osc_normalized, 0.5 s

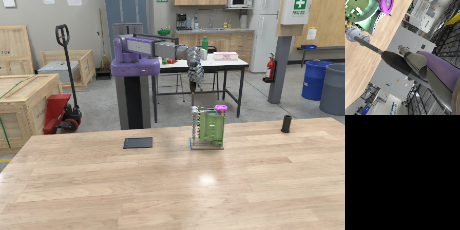R 778 302 339, 63 -72 -30, 74 67 -6, 0, tips 65 96 79, 21 45 89, 5 38 84, -11 34 79, -28 41 74. Base. Camera 1826 121 659, -90 10 -42, 11 99 -1

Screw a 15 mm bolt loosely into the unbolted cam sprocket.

[-0.001, 0.000, -0.011, 0.000, 0.000, 0.000, 1.00, 0.000, 0.000, 0.000, 0.000, 0.000, 0.000, 0.000, 0.000, 0.000, 0.000, 0.000, 0.000, 0.000, 0.000, 0.000, 0.000, 0.000, 0.000]
